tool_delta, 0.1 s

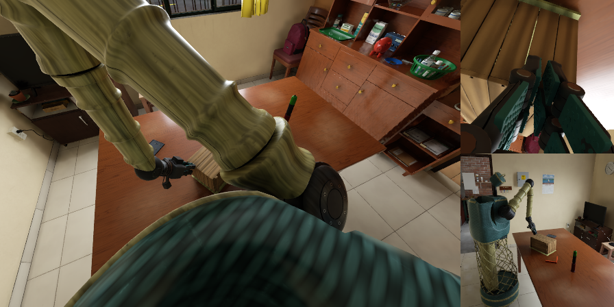R -192 653 386, 36 81 46, -79 0 61, 6. Base. Head -50 54. Camera 818, 0 81 59, 100 0 0

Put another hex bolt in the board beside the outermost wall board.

R502500501500500500494 B500500500
